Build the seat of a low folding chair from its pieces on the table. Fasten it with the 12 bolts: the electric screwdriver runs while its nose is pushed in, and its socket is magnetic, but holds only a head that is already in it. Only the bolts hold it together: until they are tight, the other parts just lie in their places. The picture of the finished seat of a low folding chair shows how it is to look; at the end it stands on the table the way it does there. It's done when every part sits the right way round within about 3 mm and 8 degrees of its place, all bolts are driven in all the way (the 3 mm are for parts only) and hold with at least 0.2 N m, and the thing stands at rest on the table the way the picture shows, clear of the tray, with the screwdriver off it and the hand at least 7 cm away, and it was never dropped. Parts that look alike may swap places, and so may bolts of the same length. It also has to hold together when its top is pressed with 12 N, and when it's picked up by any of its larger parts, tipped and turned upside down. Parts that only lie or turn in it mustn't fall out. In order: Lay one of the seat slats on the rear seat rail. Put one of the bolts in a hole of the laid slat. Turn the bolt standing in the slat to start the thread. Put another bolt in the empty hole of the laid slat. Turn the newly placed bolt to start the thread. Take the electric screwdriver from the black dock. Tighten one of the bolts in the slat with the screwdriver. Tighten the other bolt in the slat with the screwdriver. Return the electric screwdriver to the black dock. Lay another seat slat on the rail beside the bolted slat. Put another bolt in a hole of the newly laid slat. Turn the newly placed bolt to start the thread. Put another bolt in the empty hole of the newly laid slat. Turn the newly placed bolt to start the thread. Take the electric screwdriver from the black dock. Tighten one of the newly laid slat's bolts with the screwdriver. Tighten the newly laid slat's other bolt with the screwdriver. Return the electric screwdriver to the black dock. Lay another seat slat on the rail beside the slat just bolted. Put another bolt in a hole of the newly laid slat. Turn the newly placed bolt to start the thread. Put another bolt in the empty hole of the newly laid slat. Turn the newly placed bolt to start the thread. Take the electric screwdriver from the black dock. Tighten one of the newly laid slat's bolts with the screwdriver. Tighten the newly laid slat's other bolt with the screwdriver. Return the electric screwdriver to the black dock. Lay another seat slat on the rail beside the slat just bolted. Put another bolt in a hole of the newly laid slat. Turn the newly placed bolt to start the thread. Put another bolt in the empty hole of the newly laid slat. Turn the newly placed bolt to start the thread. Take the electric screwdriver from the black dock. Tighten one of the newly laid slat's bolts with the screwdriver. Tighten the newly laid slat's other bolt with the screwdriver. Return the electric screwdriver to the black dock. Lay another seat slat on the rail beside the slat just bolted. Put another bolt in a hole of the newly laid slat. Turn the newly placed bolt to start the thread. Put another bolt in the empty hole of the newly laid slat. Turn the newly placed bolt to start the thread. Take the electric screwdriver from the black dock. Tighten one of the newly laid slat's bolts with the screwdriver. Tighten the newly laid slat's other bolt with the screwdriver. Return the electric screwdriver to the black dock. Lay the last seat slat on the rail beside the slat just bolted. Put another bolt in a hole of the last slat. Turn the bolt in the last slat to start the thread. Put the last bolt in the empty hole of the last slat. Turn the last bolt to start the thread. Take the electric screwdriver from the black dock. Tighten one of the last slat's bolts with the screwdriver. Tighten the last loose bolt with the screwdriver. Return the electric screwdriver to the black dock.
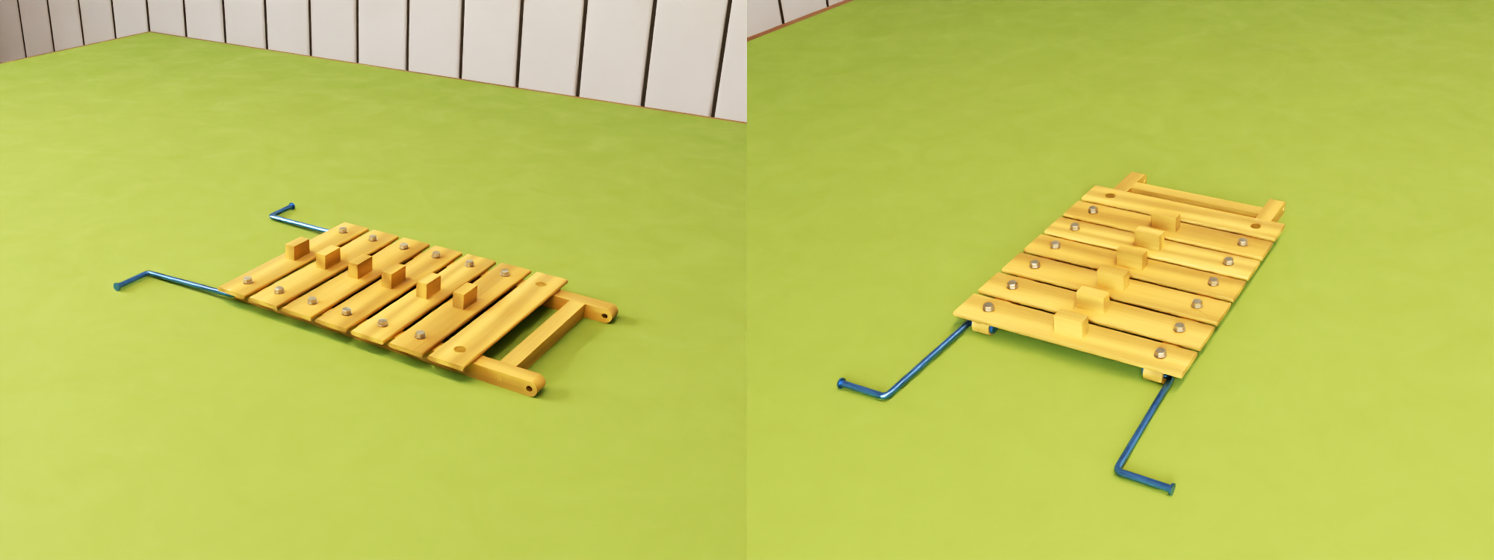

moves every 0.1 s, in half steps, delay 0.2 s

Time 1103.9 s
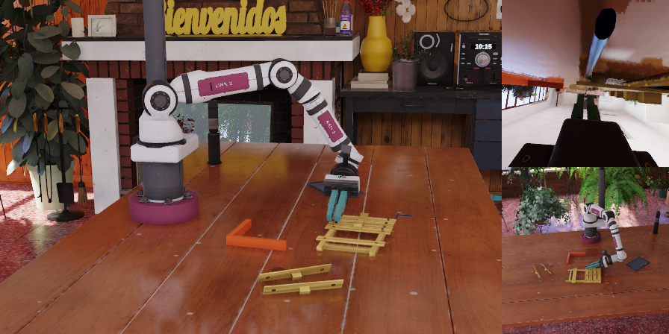C513 R546620628475536410596500473006

R500506500
R500508500
R500510500
hold
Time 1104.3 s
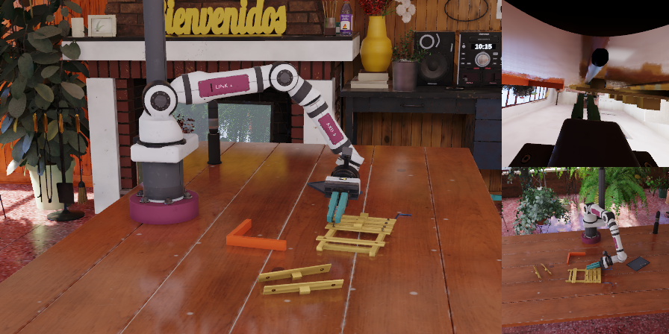C513 R546621628474535410596502473006

R500504500
hold
R500504500
R500504500500500500500
R500502500
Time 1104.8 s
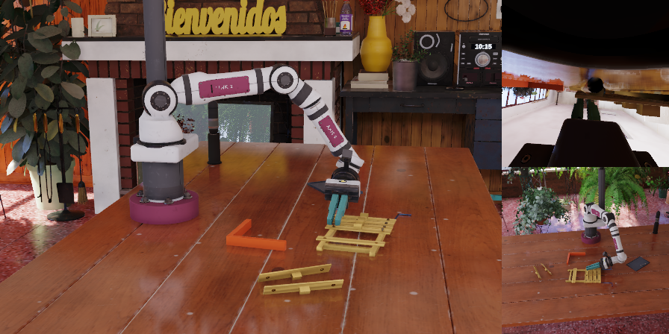C513 R546622628474535410596502473006

hold
hold
hold
hold
hold
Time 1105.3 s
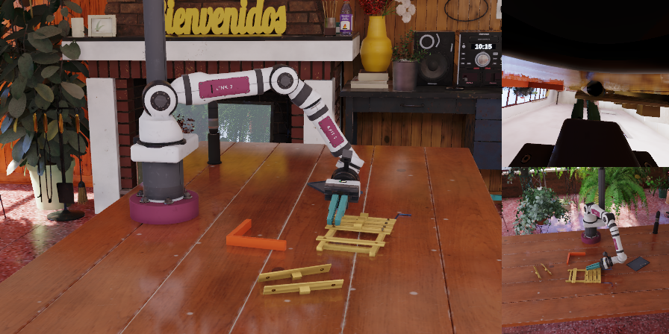C513 R546622628474534410596501473006

hold
R500504500
hold
R500502500
hold
hold
hold
hold
hold
R500504500
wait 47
R500502500
hold
hold
hold
hold
hold
R500500500500500500510
hold
hold
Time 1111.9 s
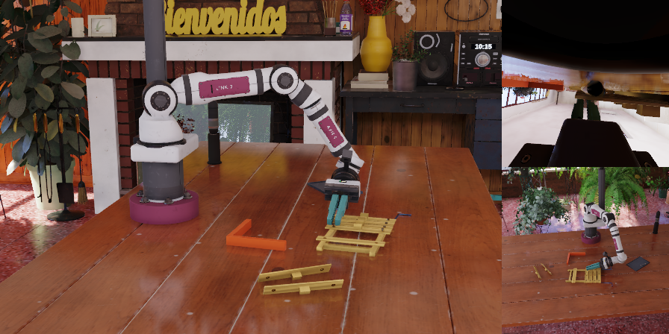C513 R546622628474534410596502473006

hold
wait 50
R500498500
hold
R500496500
